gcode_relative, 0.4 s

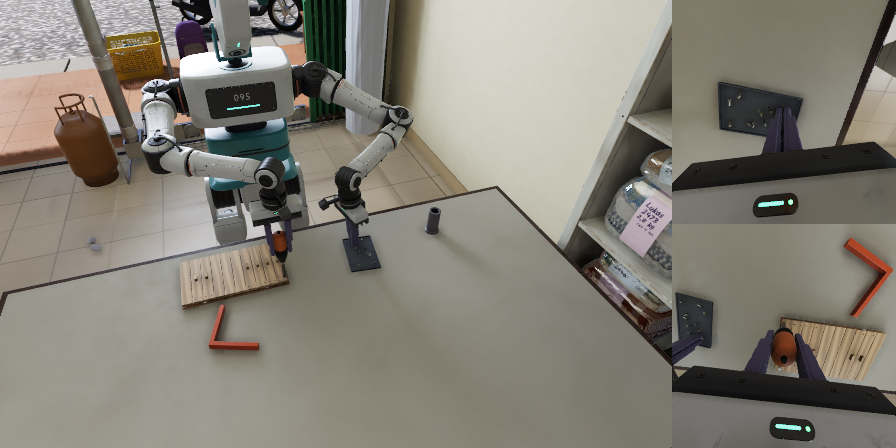R 517 26 906, -1 0 -100, 4 -100 0, 38. L 419 272 781, -2 8 -100, -96 -27 0, 2. Base. Camera 1398 -36 1761, -73 18 -66, 26 97 -2

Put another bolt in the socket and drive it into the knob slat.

T1 G91 G1 X0.6 Y0.4 Z-6.7 A0.0 B0.0 C0.0 S27.5
T2 G91 G1 X3.3 Y-13.1 Z30.4 A-5.3 B-1.2 C0.1 S0.0
